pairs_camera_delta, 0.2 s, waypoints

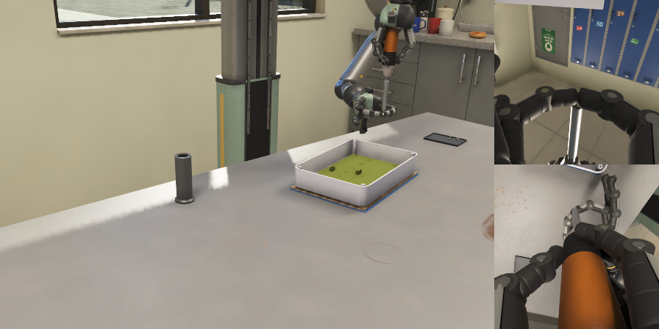R 403 -300 1424, -5 92 39, -93 -19 32, 30, tips 0 -20 144, 23 8 147, 0 27 146, -23 6 147. L 395 -146 1483, 15 35 -92, 99 -4 15, 0, tips 0 9 129, 23 -78 145, 0 -5 131, -23 -78 145. Base. Camera 514, 1 -94 -35

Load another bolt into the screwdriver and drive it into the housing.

R: position x=+0 y=+1 z=+1 grip=-15 thumb thumb_x=+0 thumb_y=+25 thumb_z=-11 index index_x=+0 index_y=-13 index_z=-6 middle middle_x=+0 middle_y=-21 middle_z=-7 ring ring_x=+0 ring_y=-8 ring_z=-4 | L: position x=+0 y=+0 z=+0 rotation rx=+0.0 ry=+0.1 rz=-0.1 grip=+1 thumb thumb_x=+0 thumb_y=-12 thumb_z=-8 index index_x=+0 index_y=+0 index_z=+0 middle middle_x=+0 middle_y=+18 middle_z=-13 ring ring_x=+0 ring_y=-1 ring_z=-1 | base forward=+0 left=+0 turn_left=+0.0
